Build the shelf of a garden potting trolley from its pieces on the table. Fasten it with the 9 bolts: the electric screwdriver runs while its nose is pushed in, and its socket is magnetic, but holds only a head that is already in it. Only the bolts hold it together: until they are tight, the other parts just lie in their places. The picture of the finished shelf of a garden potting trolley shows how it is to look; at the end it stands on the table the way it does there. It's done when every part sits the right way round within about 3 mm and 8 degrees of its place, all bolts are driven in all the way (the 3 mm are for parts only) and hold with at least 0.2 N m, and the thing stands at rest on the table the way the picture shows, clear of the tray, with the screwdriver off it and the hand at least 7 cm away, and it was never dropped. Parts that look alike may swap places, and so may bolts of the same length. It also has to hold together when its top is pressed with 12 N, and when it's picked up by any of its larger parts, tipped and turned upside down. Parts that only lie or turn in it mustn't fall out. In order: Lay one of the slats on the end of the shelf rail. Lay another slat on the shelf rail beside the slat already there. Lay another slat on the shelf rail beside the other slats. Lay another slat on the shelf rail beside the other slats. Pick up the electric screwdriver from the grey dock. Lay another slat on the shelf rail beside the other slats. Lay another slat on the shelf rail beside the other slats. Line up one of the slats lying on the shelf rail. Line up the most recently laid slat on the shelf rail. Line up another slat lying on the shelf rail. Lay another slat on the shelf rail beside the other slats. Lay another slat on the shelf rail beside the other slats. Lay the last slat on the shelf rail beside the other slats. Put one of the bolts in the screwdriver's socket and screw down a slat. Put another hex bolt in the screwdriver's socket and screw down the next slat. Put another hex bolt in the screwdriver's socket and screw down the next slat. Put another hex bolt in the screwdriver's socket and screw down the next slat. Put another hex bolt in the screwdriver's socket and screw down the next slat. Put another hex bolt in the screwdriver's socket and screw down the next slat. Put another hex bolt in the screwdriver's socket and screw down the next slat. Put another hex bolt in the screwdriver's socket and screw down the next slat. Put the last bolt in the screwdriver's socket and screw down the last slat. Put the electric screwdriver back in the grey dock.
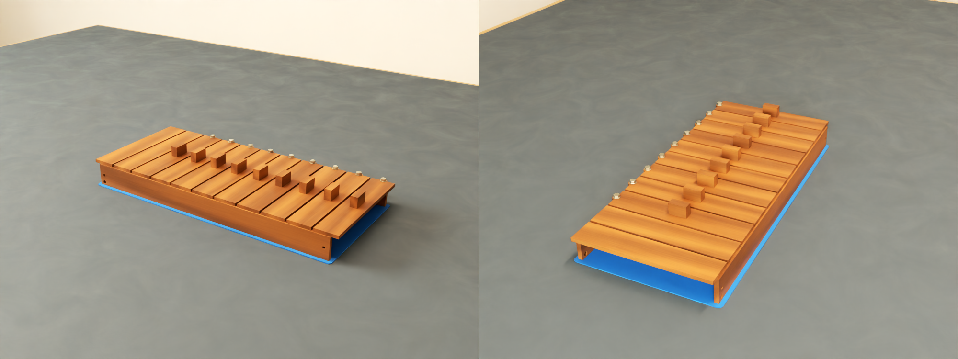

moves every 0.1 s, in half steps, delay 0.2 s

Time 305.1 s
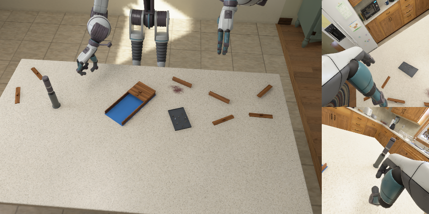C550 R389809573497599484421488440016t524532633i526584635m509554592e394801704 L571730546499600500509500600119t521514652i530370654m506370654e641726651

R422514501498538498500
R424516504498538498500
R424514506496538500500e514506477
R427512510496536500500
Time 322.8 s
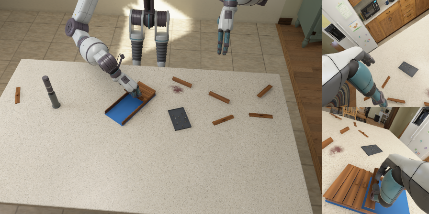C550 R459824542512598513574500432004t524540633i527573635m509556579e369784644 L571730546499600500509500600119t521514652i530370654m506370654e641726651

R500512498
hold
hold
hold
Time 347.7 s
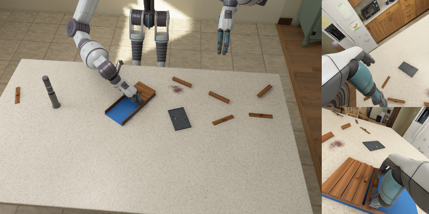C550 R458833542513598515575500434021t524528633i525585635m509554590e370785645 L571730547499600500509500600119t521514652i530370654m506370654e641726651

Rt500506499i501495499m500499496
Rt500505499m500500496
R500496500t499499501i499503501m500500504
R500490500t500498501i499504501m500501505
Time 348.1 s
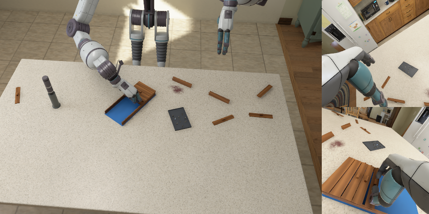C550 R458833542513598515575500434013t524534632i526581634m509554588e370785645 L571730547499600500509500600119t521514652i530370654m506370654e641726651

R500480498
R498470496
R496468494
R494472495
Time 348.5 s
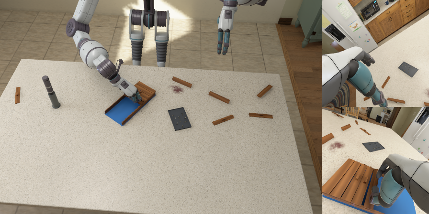C550 R458830542513598515575500434016t524533633i525584635m509554593e369784644 L571730547499600500509500600119t521514652i530370654m506370654e641726651

R496482496
R498492498
hold
R500500500
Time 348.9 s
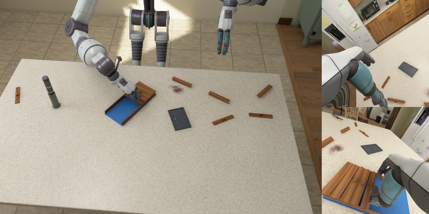C550 R457825541513598515575500434016t524533633i525584635m509555593e368783643 L571730546499600500509500600119t521514652i530370654m506370654e641726651

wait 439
R500500502498498500500
R502504502494498503500
R504510504491498507500
R507514507485496513500
R505518510481496516500
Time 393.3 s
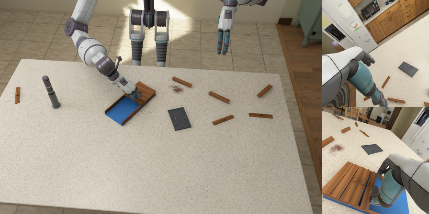C550 R457825541512598513576499435016t524533633i525584635m509555593e368783643 L571730546499600500509500600119t521514652i530370654m506370654e641726651

R505522508485496511500
R502524504493498507500
R502518502
R500514502
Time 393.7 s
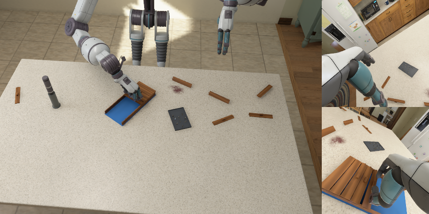C550 R458829542503600502577499437016t524533633i525584635m509555593e368784646 L571730547499600500509500600119t521514652i530370654m506370654e641726651

R500508500
R500502500498500500500
R500500500
Rt499502500i500498500
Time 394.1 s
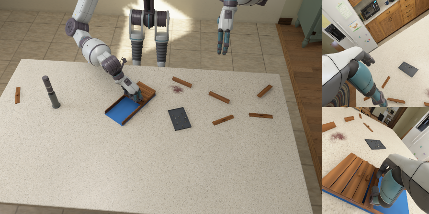C550 R458832542502600502578500437016t524533633i525584635m509555593e368784647 L571730546499600500509500600119t521514652i530370654m506370654e641726651

Rt500505500i501495500
hold
Rt500503500i500495500
Ri500495500
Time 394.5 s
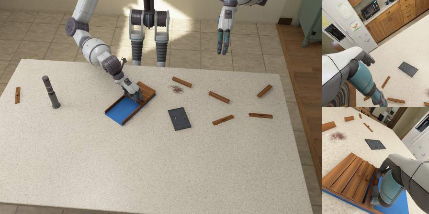C550 R458832542502600501578499437014t524534633i526582635m509555593e368784647 L571730547499600500509500600119t521514652i530370654m506370654e641726651

Rt500501500
Rt500502500i501495500
Rt500503500i501495500
Rt500504500i500498500
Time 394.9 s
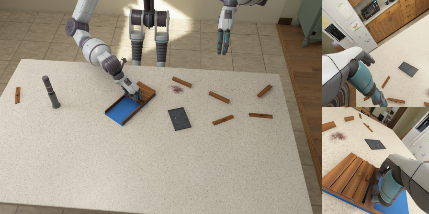C550 R458832542502600501578499437007t524538633i526576635m509555593e368784647 L571730547499600500509500600119t521514652i530370654m506370654e641726651

Rt500500499
Rt500502498i500498498m500500497
Rt501504497i501495497m500499496
hold
Rt501505499i501495499m500500496
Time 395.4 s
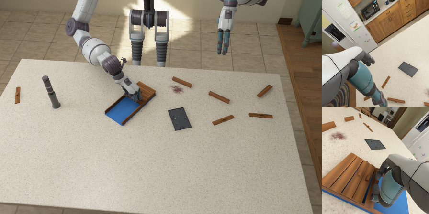C550 R458832542501600501578499437005t524539633i527574635m509555591e368784647 L571730547499600500509500600119t521514652i530370654m506370654e641726651

R500496500m500500496
R500492500500502500500i501495498m500500496
R500490500500504498500t500506498m500500496
R502492502498506498500m500500496
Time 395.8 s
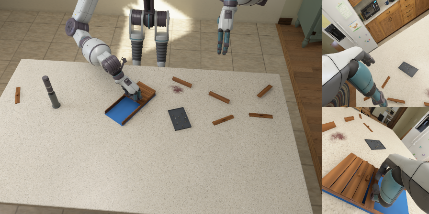C550 R458832542502600501577499437004t525539633i527573635m509554586e368784647 L571730546499600500509500600119t521514652i530370654m506370654e641726651

R502494504496508498500m500500496
Rm500500497
R500500500m500501497
hold
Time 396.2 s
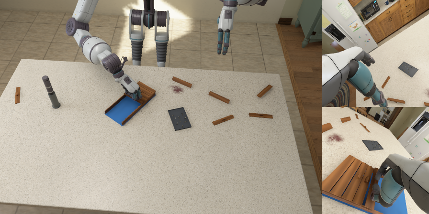C550 R458830543503600499574497433003t524540633i527573635m509554581e368785649 L571730546499600500509500600119t521514652i530370654m506370654e641726651

Rm500501499
hold
hold
Rt501505498
hold
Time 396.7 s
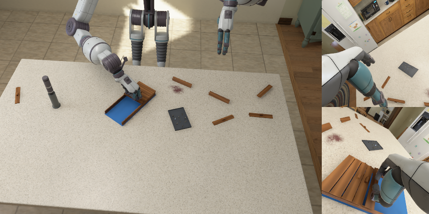C550 R458830542503600499574497433004t524540633i527573635m509555579e368785649 L571730546499600500509500600119t521514652i530370654m506370654e641726651

hold
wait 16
Rt502505499
hold
hold
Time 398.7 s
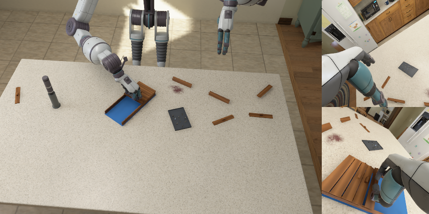C550 R458830542503600499574497433004t524540633i527573635m509555579e368785649 L571730546499600500509500600119t521514652i530370654m506370654e641726651

Rt501506498
hold
hold
hold
hold
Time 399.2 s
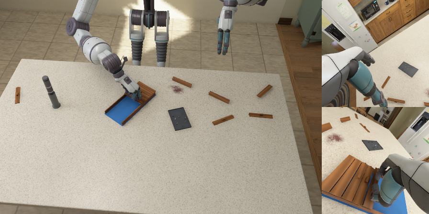C550 R458830542503600499574497433004t525540633i527573635m509555579e368785649 L571730546499600500509500600119t521514652i530370654m506370654e641726651

hold
hold
hold
hold
hold
hold
hold
hold
hold
hold
hold
hold
hold
hold
hold
hold
hold
hold
hold
hold
hold
hold
Rt500505498
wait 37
R500502500502498502500
R500506500502498504500
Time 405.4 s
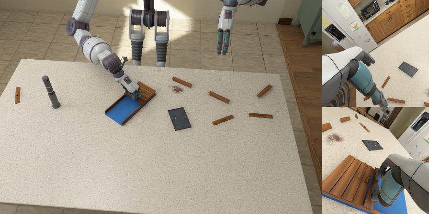C550 R458830542503600499574497433004t525540633i527573635m509555579e368785649 L571730546499600500509500600119t521514652i530370654m506370654e641726651

R502508498502498504500
R502508500
R500506500
R500506500
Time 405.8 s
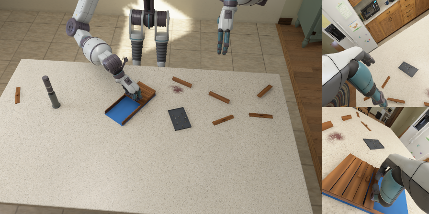C550 R458832542501600500575500434004t525540633i527573635m509555579e369785648 L571730546499600500509500600119t521514652i530370654m506370654e641726651

R500504500
hold
hold
hold
hold
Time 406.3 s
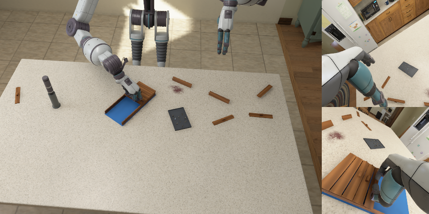C550 R458832542501600500575500434004t525540633i527573635m509555579e369785648 L571730547499600500509500600119t521514652i530370654m506370654e641726651

hold
Rt501506498
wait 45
Rt501504499i500496499
Rt500501500i500499500
Rt500499500i500501500
hold
Rt500499500i500501500
Rt500499500i500501500
Rt500497500i500503500
Rt500493500i499509499m500499504
Rt500493501i499509500m500499508
Rt500496500i499506500m500498509
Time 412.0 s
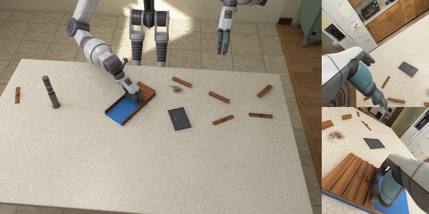C550 R458833542501600500575500434008t524537633i527576635m509555579e369785648 L571730546499600500509500600119t521514652i530370654m506370654e641726651

Rt500500499m500500508
R500494500t500501499m500500506
R500486500t500501500m500501504
R500474500
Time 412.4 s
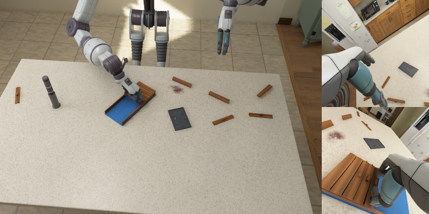C550 R458833542501600500575500434017t524531633i526584635m509553589e369785648 L571730546499600500509500600119t521514652i530370654m506370654e641726651

R500468500
R500468500
R500474500
R500486498
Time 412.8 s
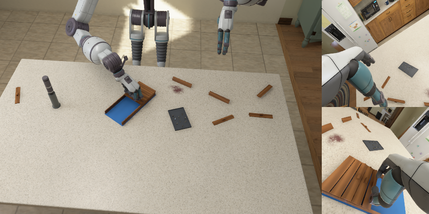C550 R458828542501600500575500434017t524532633i526584635m509554592e368784647 L571730547499600500509500600119t521514652i530370654m506370654e641726651

hold
hold
hold
hold
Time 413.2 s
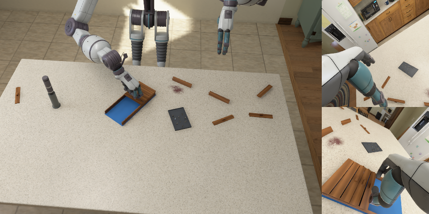C550 R458824542501600500575500434017t524532633i526584635m509554592e368784646 L571730547499600500509500600119t521514652i530370654m506370654e641726651

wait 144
R494486503
R486462505500502500500
R459462512500506500500
R425484520502508498500
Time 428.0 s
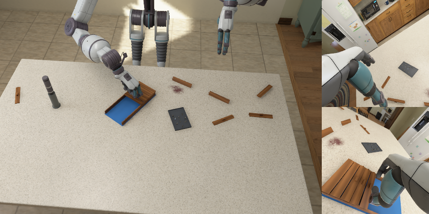C550 R457822543500600500575500434017t524532633i526584635m509554592e367783646 L571730546499600500509500600119t521514652i530370654m506370654e641726651

R402502526502510496500e439480559
R394504525502510496500
R394504525504510496500
R396504523504512498500
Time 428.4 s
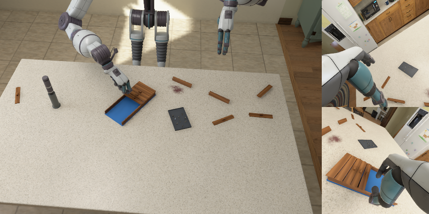C550 R441818547502600501571499429017t524532633i526584635m509554592e357780653 L571730546499600500509500600119t521514652i530370654m506370654e641726651

R398504525502512498500
R398504525502510496500
R396504527504510496500
R396506527504512498500e453456556
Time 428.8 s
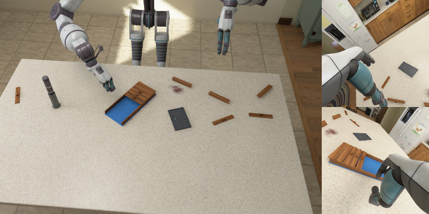C550 R418819552505600502564498424017t524532633i526584635m509554592e343772667 L571730546499600500509500600119t521514652i530370654m506370654e641726651

R396506527502512498500
R398504525502510498500
R398504525504510498500
R398504525504510496500
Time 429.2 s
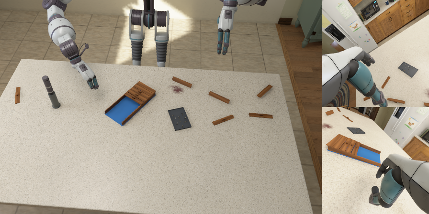C550 R395820558508600503558498418017t524532633i526584635m509554592e332762679 L571730546499600500509500600119t521514652i530370654m506370654e641726651

R396504525502512496500
R396504525502512498500e471454541
R398504525502510498500
R400506523504510498500
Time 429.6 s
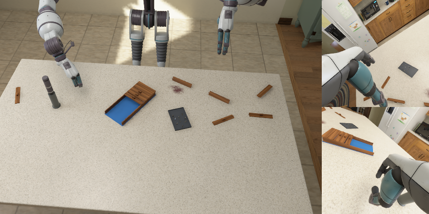C550 R373821564511599503551497414017t524532633i526584635m509554592e323750689 L571730546499600500509500600119t521514652i530370654m506370654e641726651

R397504515504512498500
R398506507502512498500
R396506499502510498500
R397504489504510498500
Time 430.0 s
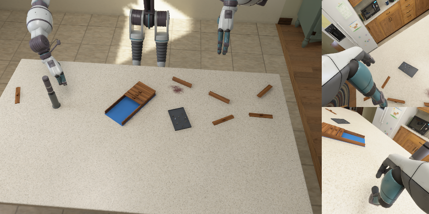C550 R351822568514599504543498410017t524532633i526584635m509554592e319741696 L571730547499600500509500600119t521514652i530370654m506370654e641726651

R396502483504512498500
R398504479502512498500
R398504477502510498500
R396504477502510498500
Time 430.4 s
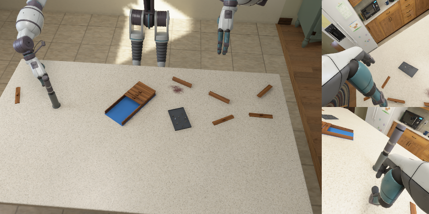C550 R328822565517598505536498407017t524532633i526584635m509554592e318741695 L571730546499600500509500600119t521514652i530370654m506370654e641726651

R396504477502512498500
R396506477502512500500
R395504475502512500500
R395506475504512500500
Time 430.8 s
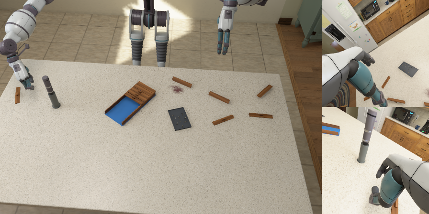C550 R306823560521598504528498404017t524532633i526584635m509554592e320745686 L571730547499600500509500600119t521514652i530370654m506370654e641726651

R408512478504510500500
R426524482502508500500
R455534490
R484536495
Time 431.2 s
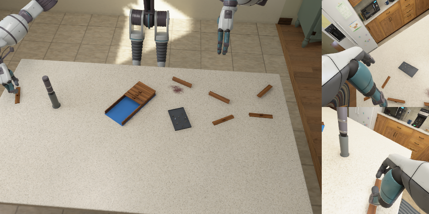C550 R285825555524597504521499402017t524532633i526584635m509554592e323748671 L571730546499600500509500600119t521514652i530370654m506370654e641726651

R498528500
hold
hold
hold
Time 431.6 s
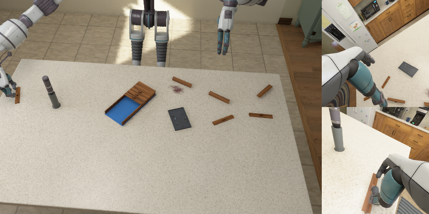C550 R281832554524597504519499402017t524532633i526584635m509554592e326750662 L571730546499600500509500600119t521514652i530370654m506370654e641726651

hold
hold
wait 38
R498504502
R496514504
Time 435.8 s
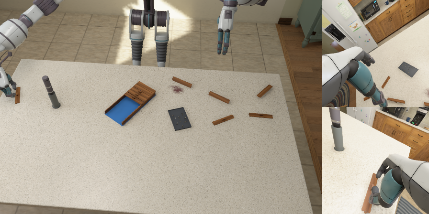C550 R281831554523597504519499402017t524532633i526584635m509554592e326750662 L571730546499600500509500600119t521514652i530370654m506370654e641726651

R496522504500498500500
R498526504
R500526504
R502524504
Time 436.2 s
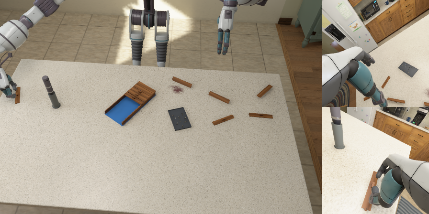C550 R280835555523597504520499402017t524532633i526584635m509554592e327750660 L571730547499600500509500600119t521514652i530370654m506370654e641726651

R502516502
hold
hold
Rt500501500i500499500
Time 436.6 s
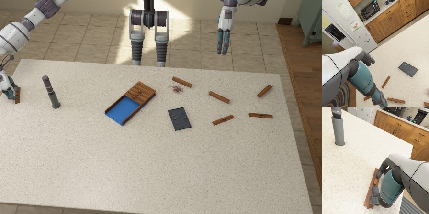C550 R281839556523597504520499402017t524532633i526584635m509554592e329752658 L571730546499600500509500600119t521514652i530370654m506370654e641726651

Rt500504500i500496500
Rt500505500i500495500
Ri501495500
Ri501495500
Rt500501500i501495500
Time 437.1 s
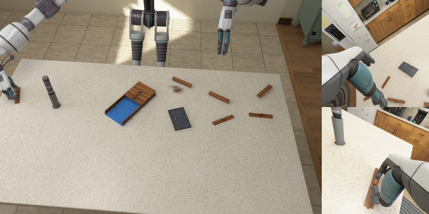C550 R281839556523597504520499402011t524536633i526580635m509554592e329752659 L571730546499600500509500600119t521514652i530370654m506370654e641726651

Rt500502500i500495500
Rt500502500i500495500
Rt500504500i500498500
Rt500501499i500499499
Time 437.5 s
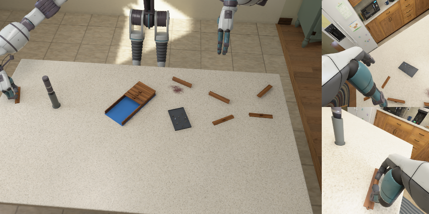C550 R281839556523597504520499402005t524538634i527574635m509554592e329752659 L571730546499600500509500600119t521514652i530370654m506370654e641726651

R500498500t500502498i500497498m500500497
R500490500t501504497i501495497m500499496
R500476500e487486515
R500456500t501506498i501495498m500500496
R500442502t500505499m500500496
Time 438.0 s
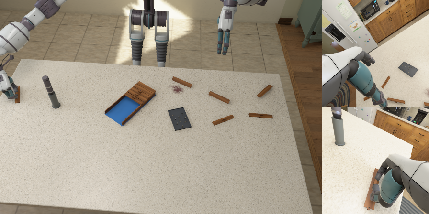C550 R281838556523597504520499402004t524539633i527573635m509554590e328752659 L571730546499600500509500600119t521514652i530370654m506370654e641726651

R502450502m500500496
R500464500m500500496
R500482500m500500496
Rm500500496
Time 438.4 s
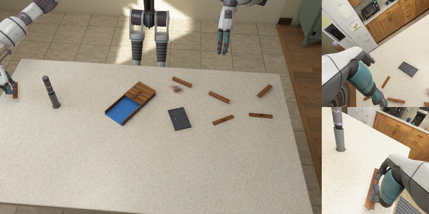C550 R281828556522597504520500402003t524539633i527573635m509554585e324748665 L571730547499600500509500600119t521514652i530370654m506370654e641726651

R500500500m500501497
Rm500501498
Rm500502498
hold
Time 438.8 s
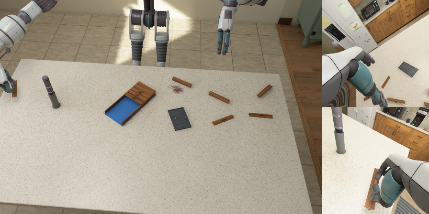C550 R281825556523597504520500402004t524539633i527573635m509554580e323747666 L571730546499600500509500600119t521514652i530370654m506370654e641726651

hold
hold
Rt501505498
hold
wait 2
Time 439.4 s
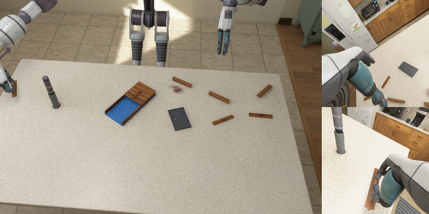C550 R281825556523597504520499402005t524539633i527573635m509556578e324747666 L571730546499600500509500600119t521514652i530370654m506370654e641726651

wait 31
R504498500500496500500
R510496501500492500500
R522490504500486500500
R537484507500478500500
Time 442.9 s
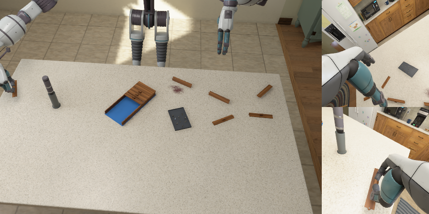C550 R281825556523597505522499402005t524539633i527573635m509556578e324747666 L571730547499600500509500600119t521514652i530370654m506370654e641726651

R549478508500470500500
R555474509502466500500
R557472509502464500500
R557474509500462500500
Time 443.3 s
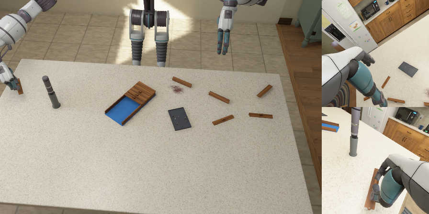C550 R290821558521597508539499408005t524539633i527573635m509556578e323746668 L571730547499600500509500600119t521514652i530370654m506370654e641726651

R559474509500462498500
R559474511502462498500
R559474511502462498500t502505499e495488492
R561474509502462498500
